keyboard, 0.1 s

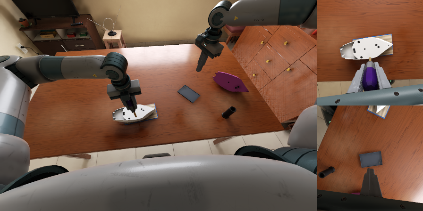R 232 454 506, 0 100 0, -47 0 88, 0. L -138 516 293, 1 100 -1, 97 -1 23, 29. Base. Camera 704, 0 86 50, 100 0 0

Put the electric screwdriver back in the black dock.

L> x29 B 0 -25 0.1
